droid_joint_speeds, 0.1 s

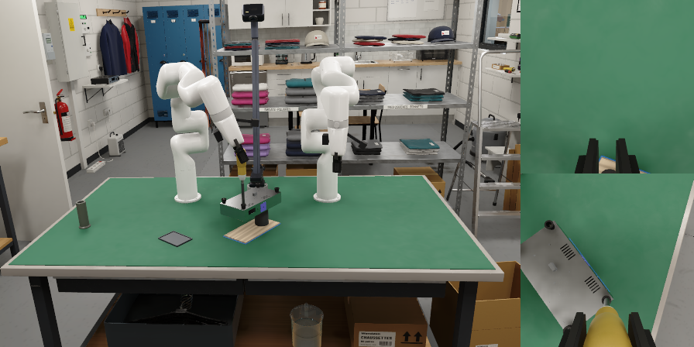R joints 22 12 5 86 21 79 -84, 516 -3 349, -11 36 -93, 95 31 1, 35. L joints -1 -26 -1 135 -1 71 78, 402 344 270, 0 0 -100, 98 -18 0, 14. Camera 2058 201 797, -94 -8 -32, -8 100 -3

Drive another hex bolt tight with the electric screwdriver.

[0.00, 0.00, 0.00, 0.00, 0.00, 0.00, 0.00, 1.00, 0.00, 0.00, 0.00, 0.00, 0.00, 0.00, 0.00, 0.84]
